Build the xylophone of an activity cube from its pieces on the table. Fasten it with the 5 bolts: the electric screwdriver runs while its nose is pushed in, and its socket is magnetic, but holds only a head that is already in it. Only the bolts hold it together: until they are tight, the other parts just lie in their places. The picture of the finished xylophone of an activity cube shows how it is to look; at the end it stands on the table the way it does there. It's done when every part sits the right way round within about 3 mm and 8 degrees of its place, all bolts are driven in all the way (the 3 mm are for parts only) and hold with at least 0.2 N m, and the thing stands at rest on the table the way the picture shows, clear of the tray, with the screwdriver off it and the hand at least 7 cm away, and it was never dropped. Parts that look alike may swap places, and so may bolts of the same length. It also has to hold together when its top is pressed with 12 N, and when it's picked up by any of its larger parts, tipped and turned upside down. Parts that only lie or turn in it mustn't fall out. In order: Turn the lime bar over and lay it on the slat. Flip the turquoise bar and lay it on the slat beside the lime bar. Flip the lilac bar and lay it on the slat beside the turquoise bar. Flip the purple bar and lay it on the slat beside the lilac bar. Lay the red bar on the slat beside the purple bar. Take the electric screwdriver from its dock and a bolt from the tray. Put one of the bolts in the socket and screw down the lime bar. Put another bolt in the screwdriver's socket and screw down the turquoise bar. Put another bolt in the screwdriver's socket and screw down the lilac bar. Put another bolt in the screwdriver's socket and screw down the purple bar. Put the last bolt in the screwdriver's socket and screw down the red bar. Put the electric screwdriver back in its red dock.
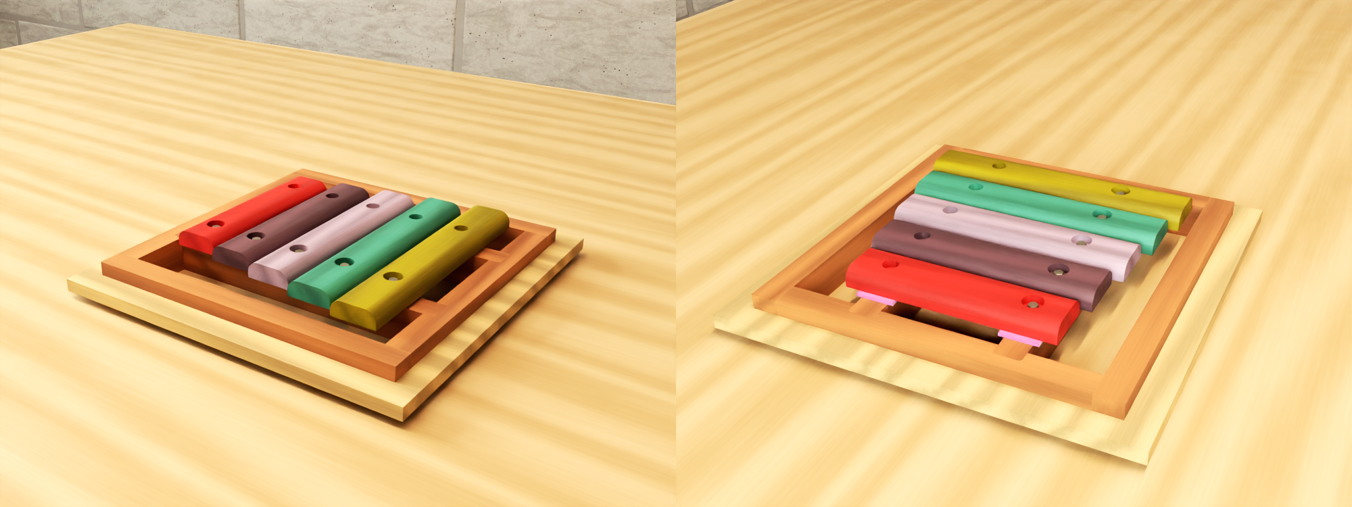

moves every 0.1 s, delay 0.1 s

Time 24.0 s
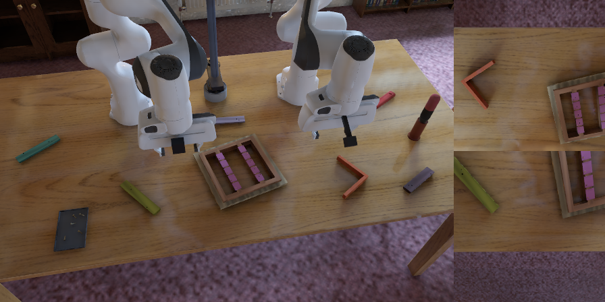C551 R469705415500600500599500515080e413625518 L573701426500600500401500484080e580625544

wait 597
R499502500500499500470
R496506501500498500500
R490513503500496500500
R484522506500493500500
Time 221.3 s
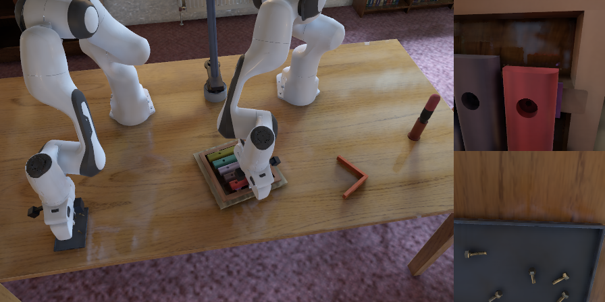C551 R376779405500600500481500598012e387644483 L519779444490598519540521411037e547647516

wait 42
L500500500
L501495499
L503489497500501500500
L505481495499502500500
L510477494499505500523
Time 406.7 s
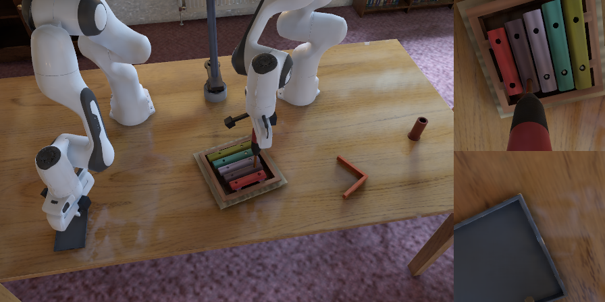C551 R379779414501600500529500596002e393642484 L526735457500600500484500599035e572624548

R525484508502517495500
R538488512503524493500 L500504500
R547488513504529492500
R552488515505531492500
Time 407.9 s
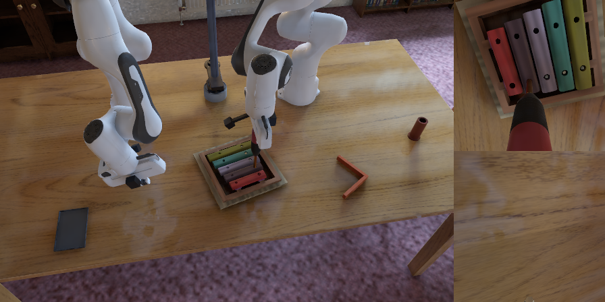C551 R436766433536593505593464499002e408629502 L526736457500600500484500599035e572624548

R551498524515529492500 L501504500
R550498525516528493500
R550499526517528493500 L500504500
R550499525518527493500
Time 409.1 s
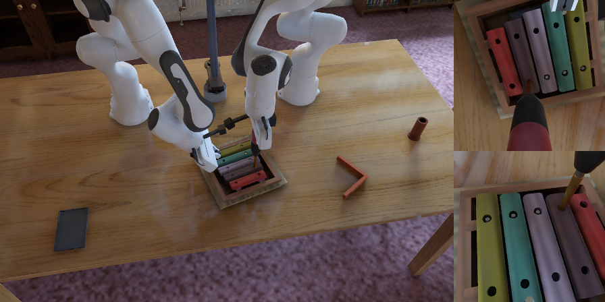C551 R495767464569572511519496402002e423633501 L526736457500600501484499599035e572624547

R520515506503502499500
R515513504
R509510502
R503508501
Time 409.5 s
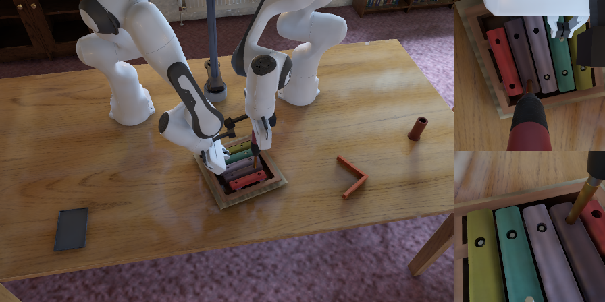C551 R503772466570571511515501401002e427638494 L526736457500600501484499599035e572624547

R500506500
R499504500 L500504501
R500502500
R500501500
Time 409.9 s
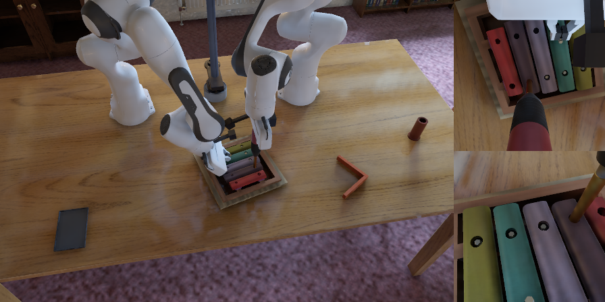C551 R503775466570571511516500401002e429640492 L526737457500600500484500599035e572624547

R500502500 L500504500
hold
R500502500
hold
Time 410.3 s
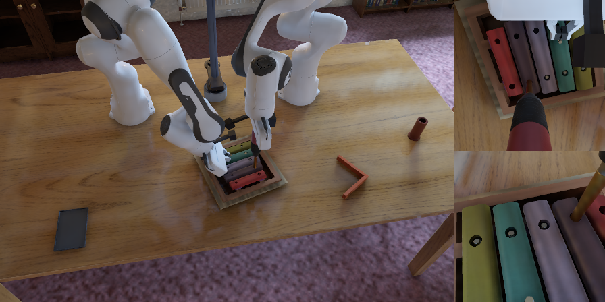C551 R503775467570571511516500401002e429640492 L526737457500600501484499599035e572624547

R500501500
R500501500
hold
R500501500
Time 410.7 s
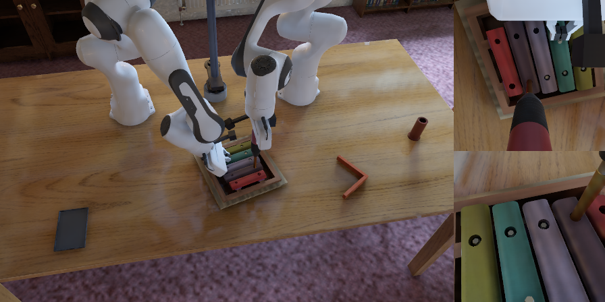C551 R503776466570571511516500401002e429640491 L526737457500600501484499599035e572624547

hold
hold
hold
hold
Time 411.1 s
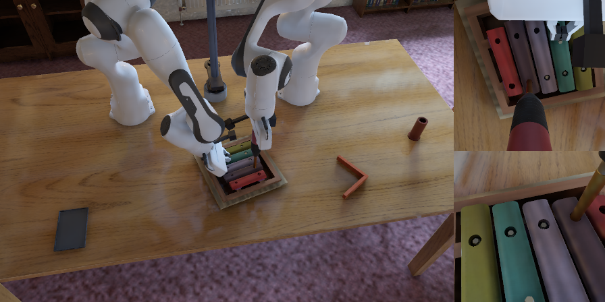C551 R503776466570571511516500401002e429640491 L526737457500600501484499599035e572624547

hold
hold
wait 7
L501502500
L501499501
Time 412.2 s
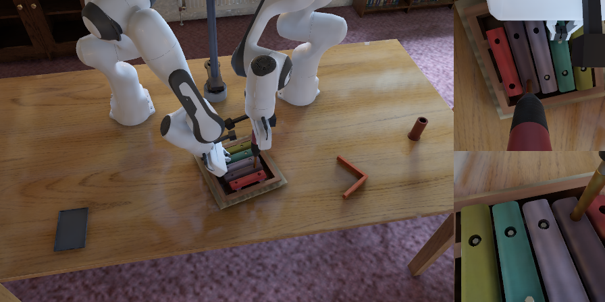C551 R503776466570571511516500401002e429640491 L526737457500600501484499599035e572624547

L501496501
L500493501
L500489500
L499485499
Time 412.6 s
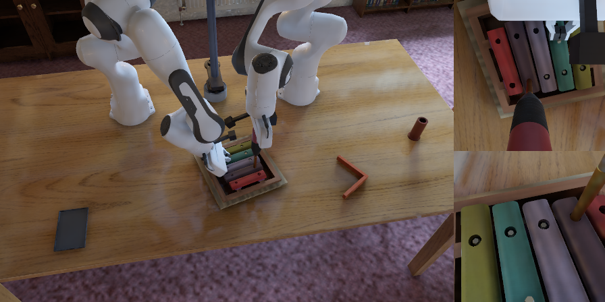C551 R503776466570571511516500401002e429640491 L526735457500600500484500599035e572624549

L499482499
L500476499
R499500500 L501471500
R496496500 L501473500
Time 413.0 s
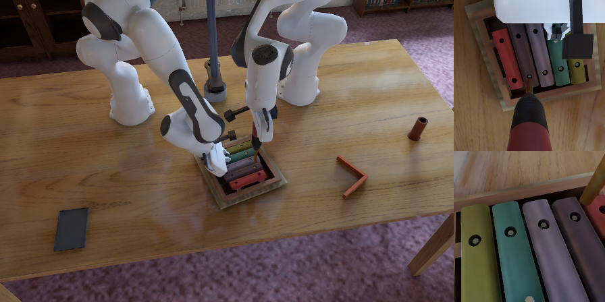C551 R503776466570571511516500401002e429640491 L526727457500600500484500599035e573623552

R491489499 L500476500
R485481497500500499500 L500478499
R479478494501500497500 L500478499
R474480490502500492500 L500480499
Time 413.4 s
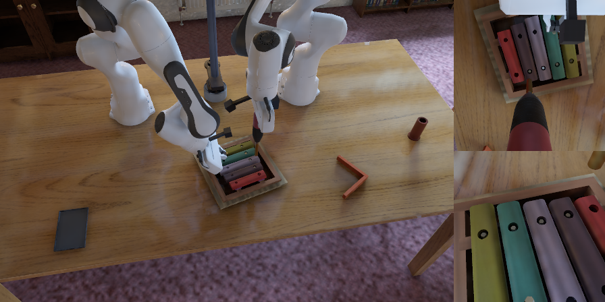C551 R499770466571570511515500401002e426637495 L526717457500600500484500599035e575622557

R470483485503500486500 L497480499
R464486478503500481500 L490485498
R459488474504500477500 L481489496
R456491473505500475500 L470491494
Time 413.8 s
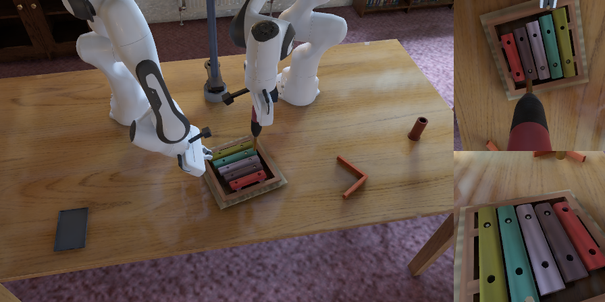C551 R485763458584553513515500401002e417632499 L523710456500600500484500599035e575622559

R456493474505500475500 L460490492
R461495477504500479500 L451489492
R469497481503500483500 L448490491
R480500488502500488500 L448492491
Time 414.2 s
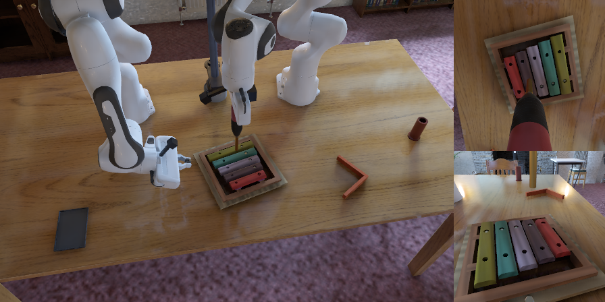C551 R469760449596524515515500401002e405637488 L506706453501600500484500599035e571624551

R488501493501500493500 L448494491
L447497490
L448499490
L453501491
